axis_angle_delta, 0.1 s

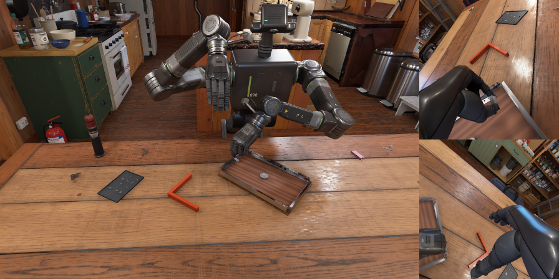R 462 -231 337, 0 0 -100, 100 0 0, 96, tips 15 -12 123, 21 106 124, 4 106 125, -13 107 122, -28 104 102. L 423 -161 90, -8 -9 -99, -59 80 -3, 5, tips 15 -32 124, 15 -60 126, 7 -44 64, -10 -42 57, -21 -41 52. Base. Camera 1191 -312 658, -84 5 -54, 5 100 0

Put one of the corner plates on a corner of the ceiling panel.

right position: 0.0 0.0 0.0
left position: 0.9 -4.4 0.0; rotation: -0.10 0.05 0.99 6.0; gripper: 0.0; thumb: 0.0 -0.8 -0.2; index: 0.1 0.9 -0.3; middle: 0.0 0.0 0.0; ring: 0.0 0.0 0.0; little: 0.0 0.0 0.0
